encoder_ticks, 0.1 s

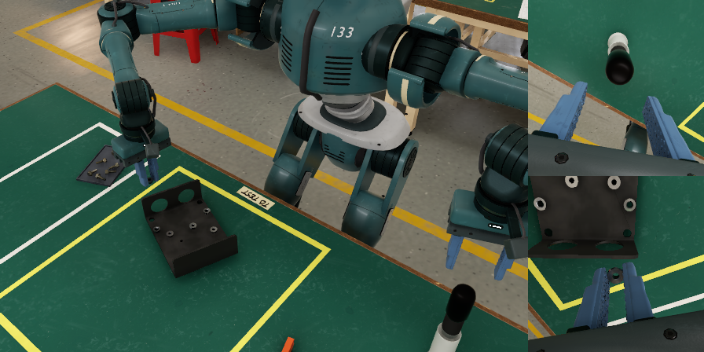R joints 87 47 -92 104 -93 87 -22, 452 -200 125, -1 -1 -100, 98 -18 0, 15. L joints 130 82 -115 99 -82 104 -144, 387 470 262, 0 0 -100, 34 -94 0, 58. Torso joints 349. Base. Camera 964 535 867, -59 -47 -65, -62 79 -1
3041,2580,1000,3232,994,3035,1794,15,3526,2979,739,3169,1111,3226,414,58,349,0,0,2048

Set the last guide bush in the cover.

3034,2484,1001,3179,992,3029,1835,0,3521,2982,735,3172,1108,3218,414,58,354,0,0,2048
